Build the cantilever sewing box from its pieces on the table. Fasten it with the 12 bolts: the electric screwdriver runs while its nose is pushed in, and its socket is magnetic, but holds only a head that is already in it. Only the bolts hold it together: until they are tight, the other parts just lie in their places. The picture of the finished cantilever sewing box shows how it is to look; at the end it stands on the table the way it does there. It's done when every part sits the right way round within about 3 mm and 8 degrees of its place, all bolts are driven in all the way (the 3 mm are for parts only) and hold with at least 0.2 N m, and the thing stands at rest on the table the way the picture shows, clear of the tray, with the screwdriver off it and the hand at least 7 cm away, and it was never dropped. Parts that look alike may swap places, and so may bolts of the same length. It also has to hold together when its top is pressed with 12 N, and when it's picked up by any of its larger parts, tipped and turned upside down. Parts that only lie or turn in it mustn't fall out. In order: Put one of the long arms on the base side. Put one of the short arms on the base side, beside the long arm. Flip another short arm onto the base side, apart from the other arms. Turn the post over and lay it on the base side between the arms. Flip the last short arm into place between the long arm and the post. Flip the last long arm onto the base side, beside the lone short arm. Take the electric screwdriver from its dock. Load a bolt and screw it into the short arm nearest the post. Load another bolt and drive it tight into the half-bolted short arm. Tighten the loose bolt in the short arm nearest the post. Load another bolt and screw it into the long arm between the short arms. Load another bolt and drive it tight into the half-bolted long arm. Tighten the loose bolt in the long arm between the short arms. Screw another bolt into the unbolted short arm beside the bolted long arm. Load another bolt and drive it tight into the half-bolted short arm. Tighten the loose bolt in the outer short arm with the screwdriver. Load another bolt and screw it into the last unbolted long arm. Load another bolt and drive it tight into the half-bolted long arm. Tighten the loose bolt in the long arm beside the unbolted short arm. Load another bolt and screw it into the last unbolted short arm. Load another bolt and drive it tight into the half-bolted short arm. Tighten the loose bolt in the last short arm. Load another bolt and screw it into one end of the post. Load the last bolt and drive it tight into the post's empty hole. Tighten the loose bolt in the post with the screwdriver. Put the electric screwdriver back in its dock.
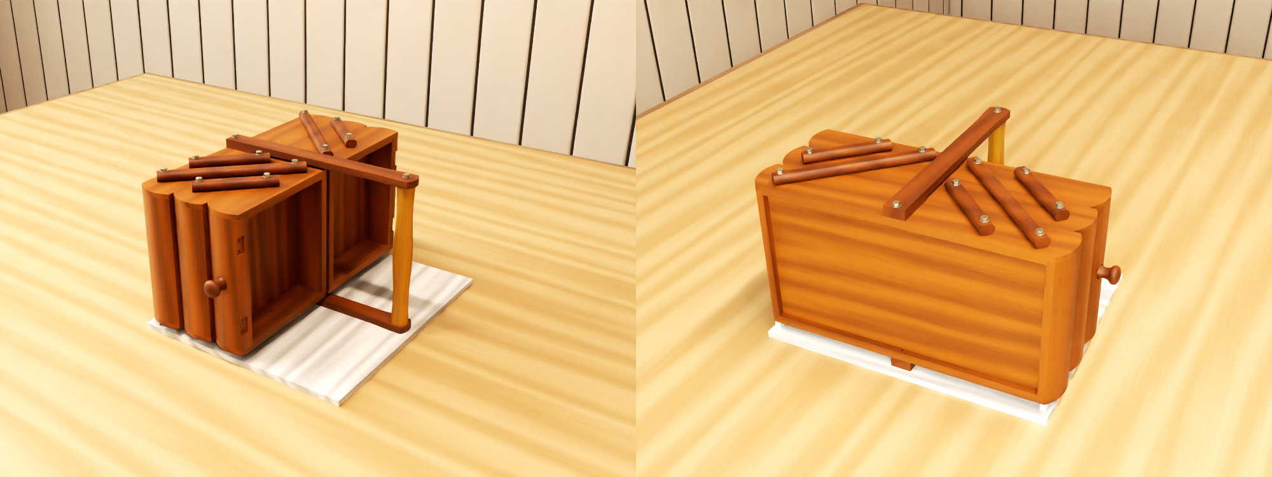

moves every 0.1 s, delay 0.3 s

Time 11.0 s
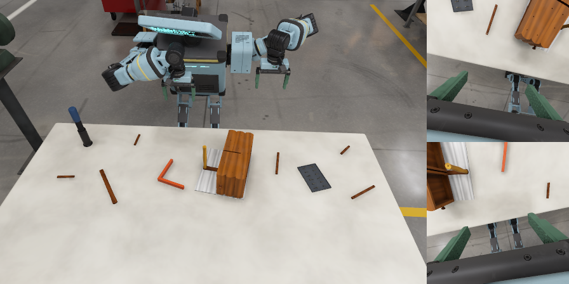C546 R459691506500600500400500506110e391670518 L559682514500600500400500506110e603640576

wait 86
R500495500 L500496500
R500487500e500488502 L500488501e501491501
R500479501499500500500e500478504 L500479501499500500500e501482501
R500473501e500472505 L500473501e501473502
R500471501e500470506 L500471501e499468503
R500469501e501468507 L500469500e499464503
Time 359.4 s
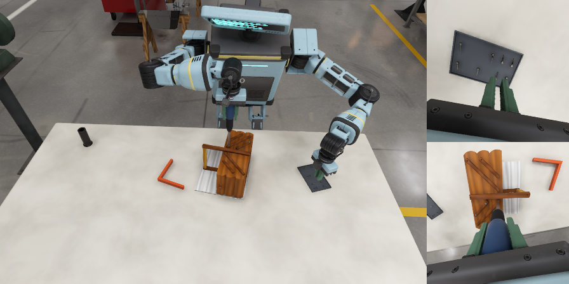C546 R512687468501600500400501505034e439647487 L612754444500600500534500406010e661688503

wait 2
Re507530492
hold
R500500499
R502500500
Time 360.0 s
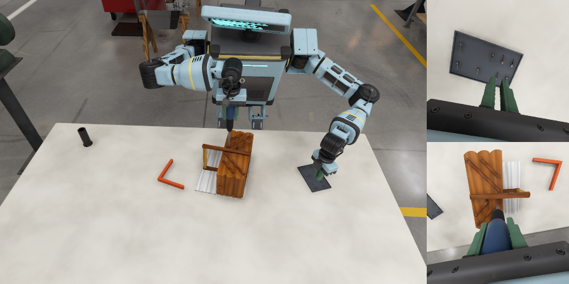C546 R512686468500600499400500505034e439647487 L612753444500600500534500406010e661688503

hold
R502500500
R501500500
R499500501
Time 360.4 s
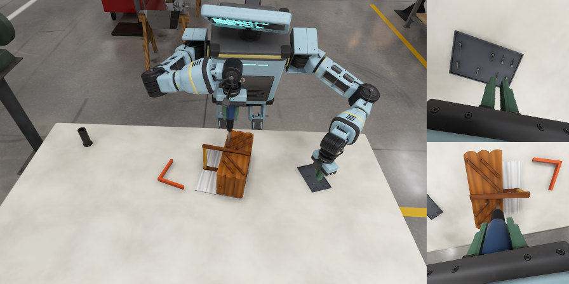C546 R513687468500600500400500505034e441654485 L612754444500600500534500406010e660687503

R498500501
R498499501
R499500500
R501500499
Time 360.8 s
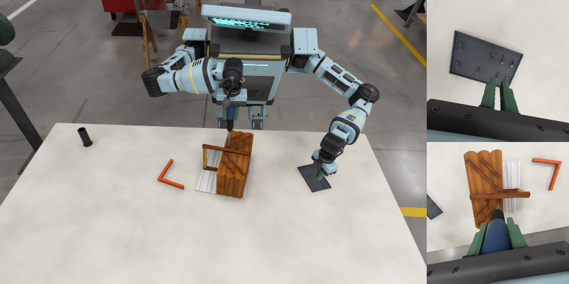C546 R513687468500600499400500505034e441654485 L612754444500600500534500406010e661687503

R502500498
R502500498
R501499499
R500500501
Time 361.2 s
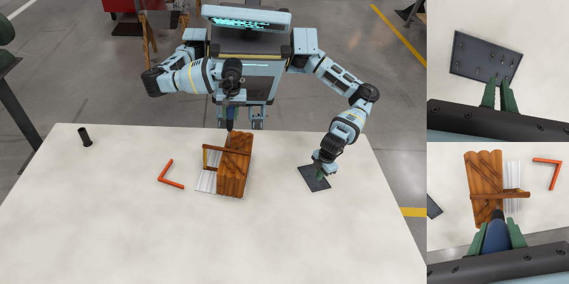C546 R512687468500600500400500505034e440654485 L612753444500600500534500406010e661687503

hold
hold
R500500500
hold
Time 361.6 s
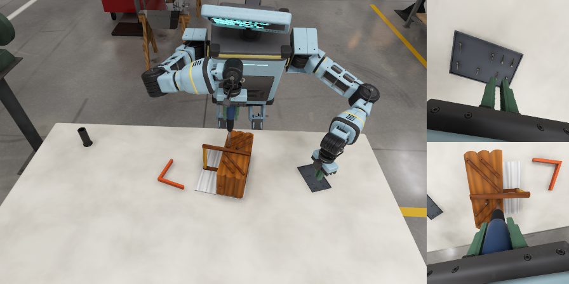C546 R513687468500600500400500505034e441654485 L612754444500600500534500406010e661687503

Re506521495
hold
hold
R499499500
R498500500
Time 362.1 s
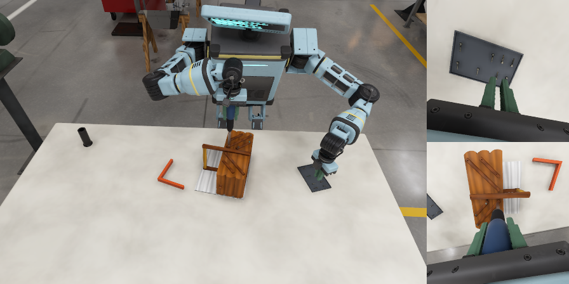C546 R513687468500600500400500505034e442658484 L612754444500600500534500406010e661687503

R498500500
hold
R500500499
R501500499
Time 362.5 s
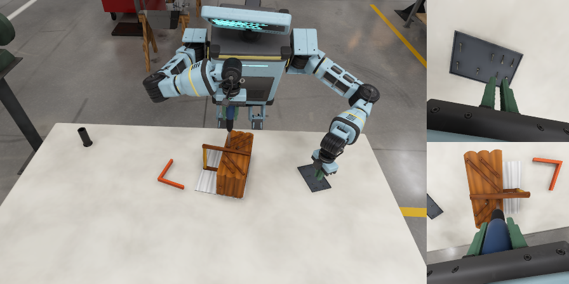C546 R512687468501600500400501505034e442660484 L612753444500600500534500406010e661688503

R502500500
hold
R500499501
R498500501
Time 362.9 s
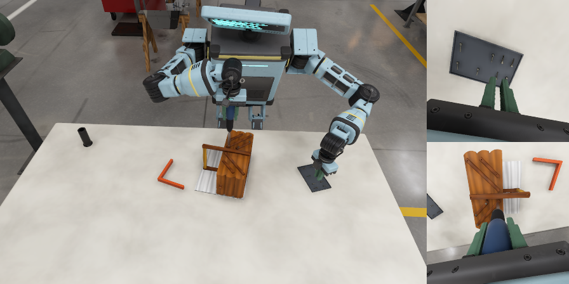C546 R512687468501600500400501505034e442660484 L612754444500600500534500406010e661688503

R497500501
R498500501
R500500500
R501500499
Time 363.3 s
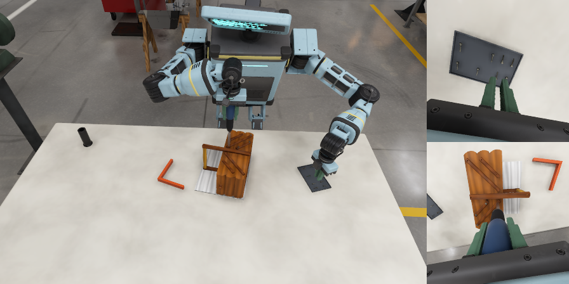C546 R512687468501600500400501505034e442660484 L612754444500600500534500406010e661688503

hold
hold
hold
hold
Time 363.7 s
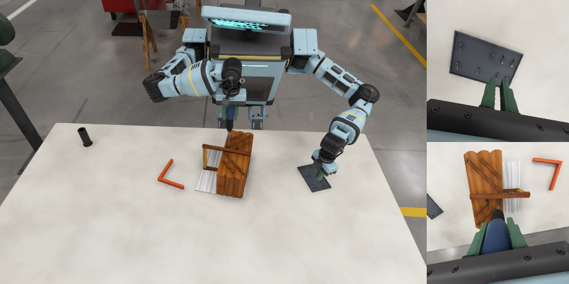C546 R512687468501600500400501505034e442660484 L612754444500600500534500406010e661688503

Re507515497
hold
hold
hold
hold
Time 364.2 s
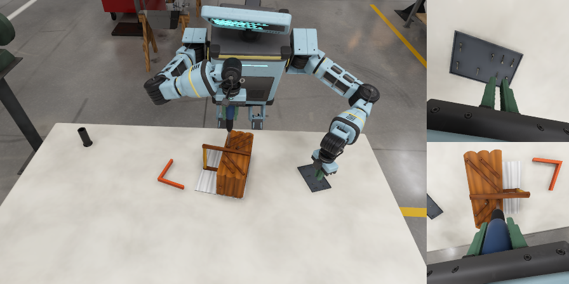C546 R512687468501600500400501505034e443662483 L612753444500600500534500406010e661688503

hold
hold
hold
hold
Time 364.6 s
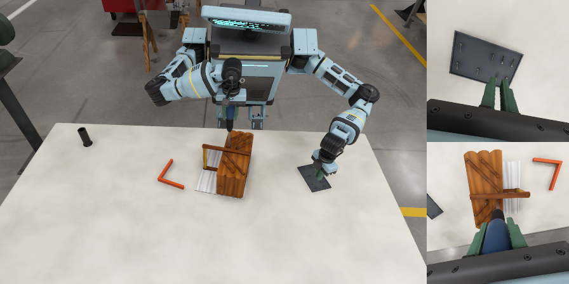C546 R512687468501600500400501505034e443664483 L612754444500600500534500406010e661688503

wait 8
R500500500 L500503500
R501501500e499496500 L500511501500499500500
R501502500e498493501 L499516501
R500504500e497493502 L499517501500499500500
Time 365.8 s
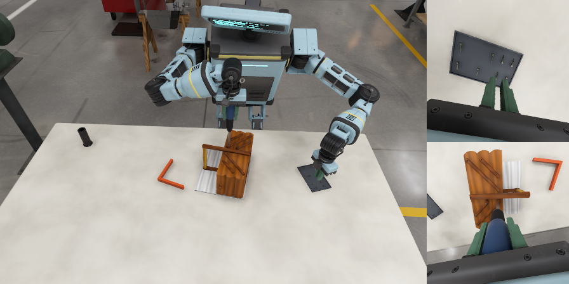C546 R512687468501600500400501505034e443664483 L612754444500600500534500406010e661688503

R500504500e496493502 L500514500
L500513500
Re497494501 L500511500
Re497491502 L500508499
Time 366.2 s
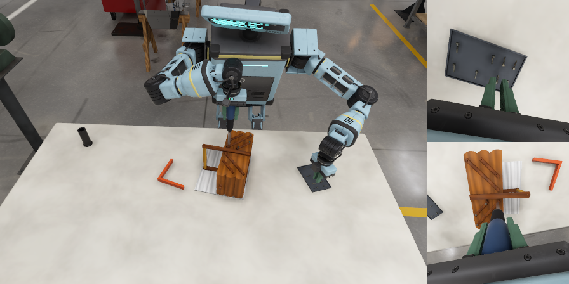C546 R512687468500600500400500505034e443661484 L612759444500600500536500407010e660690503

Re497492502 L500506500
R500503500e497493502 L500503499
Re497494502 L500502500500499500500
Re498493502
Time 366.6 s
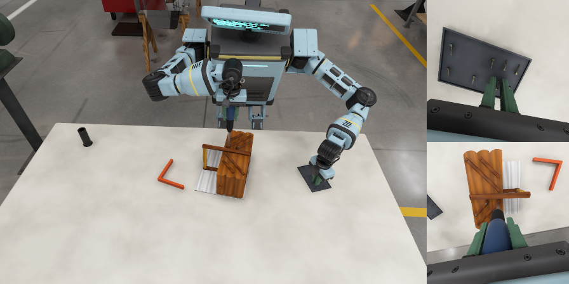C546 R513687468500600500400500505034e441658484 L612764445501600500536500407010e659692503

Re498493502
Re498493502
R500503500e498493502
Re498493502
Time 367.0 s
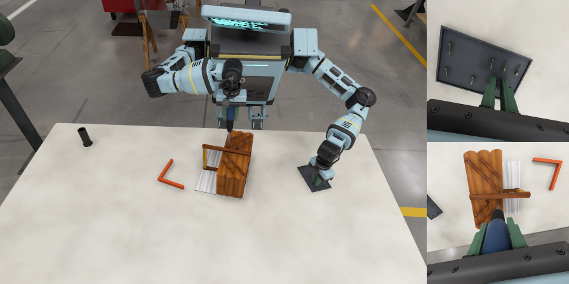C546 R512687468500600500400500505034e440655485 L612765444500600500537500407010e659692503

R500504500
hold
hold
hold
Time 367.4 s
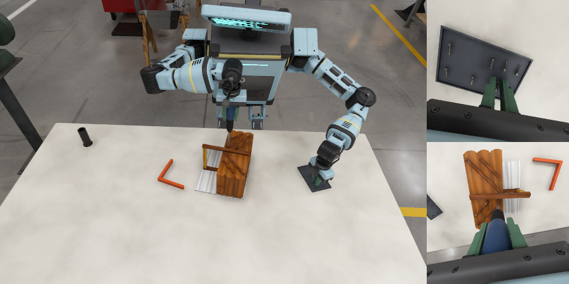C546 R512687468500600500400500505034e440651486 L612765444500600500537500407010e659692503

hold
hold
hold
hold
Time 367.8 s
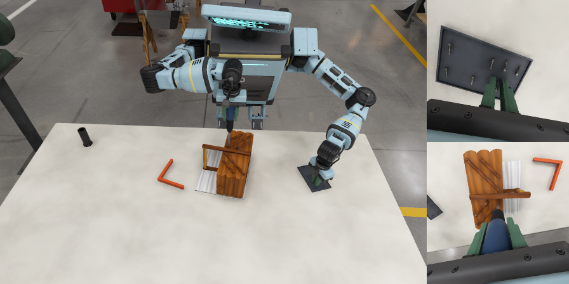C546 R512688468500600500400500505034e440651486 L612765444500600500537500407010e659692503

hold
hold
hold
hold
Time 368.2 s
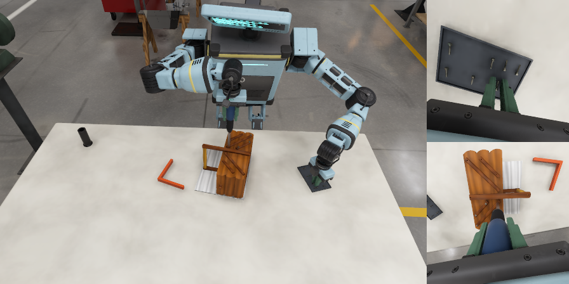C546 R512688468500600500400500505034e440651486 L612765444500600500537500407010e659692503

hold
hold
hold
hold
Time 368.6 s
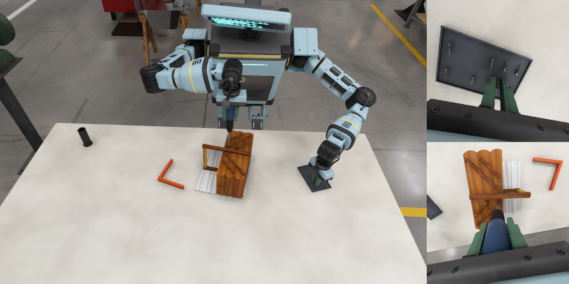C546 R512688468500600500400500505034e440651486 L612765444500600500537500407010e659692503

R500503500
hold
R500503500 L499501500
hold
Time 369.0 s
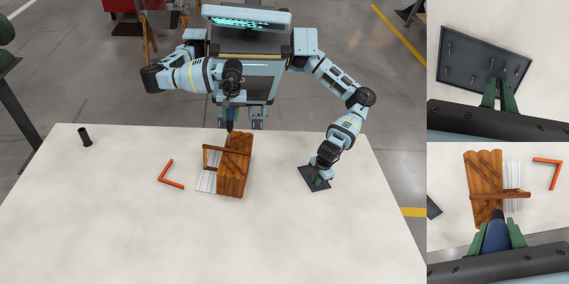C546 R512688468500600500400500505034e440651486 L612765444500600500537500407010e659692503

R500504500 L499501500500500500490
hold
hold
hold
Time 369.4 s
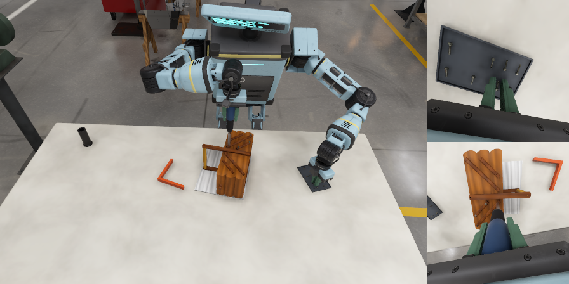C546 R513688468500600500400500505034e439651486 L612765444500600500537500407010e658692503

hold
hold
hold
hold
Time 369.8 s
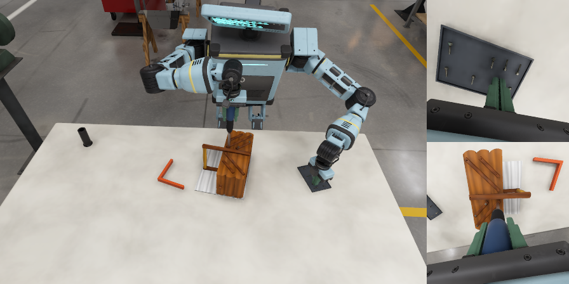C546 R513688468500600500400500505034e439651486 L612765444500600500537500407001e658692503

hold
R500503500
hold
L500497499
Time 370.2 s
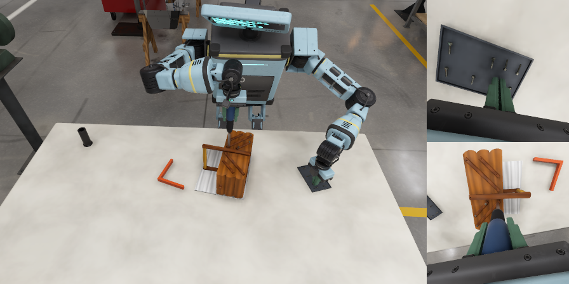C546 R513688468500600500400500505034e439651486 L612765444500600500537500407002e658692503

R500503500 L500493499
L500488500
R500503500 L500488500
hold
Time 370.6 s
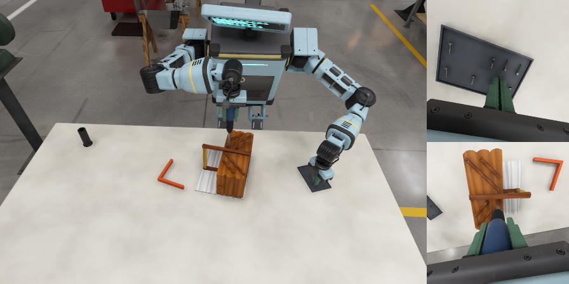C546 R513688468500600500400500505034e439651486 L612765444500600500537500407002e658692503

L500498500
R500503500 L500500500
hold
R500503500
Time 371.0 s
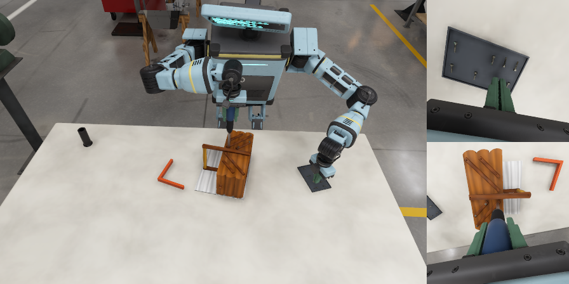C546 R513688468500600500400500505034e439651486 L612760444500600500537500407002e659690503

hold
hold
R500504500
hold
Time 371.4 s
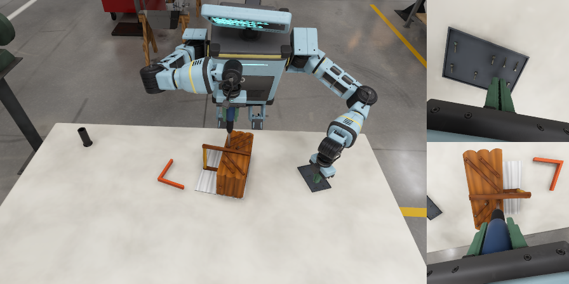C546 R513689468500600500400500505034e439651486 L612760444500600500537500407002e659690503

hold
hold
hold
hold
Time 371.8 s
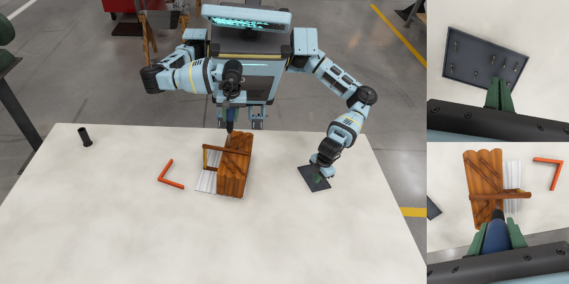C546 R513689468500600500400500505034e439651486 L612760444500600500537500407002e659690503

hold
R500504499
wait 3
R500504500
hold
hold
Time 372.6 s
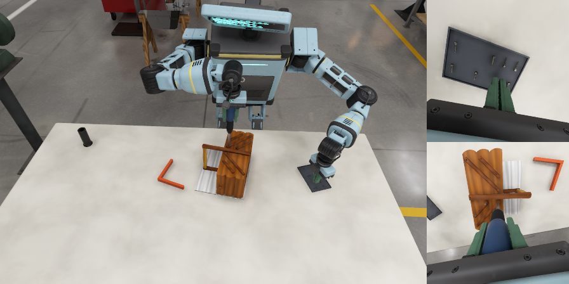C546 R513689468500600500400500505034e440652486 L612760444500600500537500407002e659690503

hold
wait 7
R500501500
R500499500
R500495500e499492501
